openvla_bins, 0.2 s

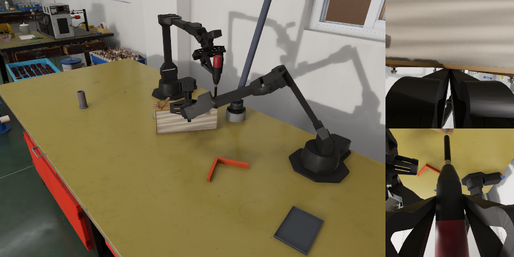R 103 -242 1170, 36 90 -23, 87 -24 43, 35. L -27 -105 1232, -8 -21 98, -100 5 -7, 0. Camera 664, 1 -86 -50

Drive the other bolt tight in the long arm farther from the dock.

128 128 128 128 128 128 99 128 128 128 128 128 128 0
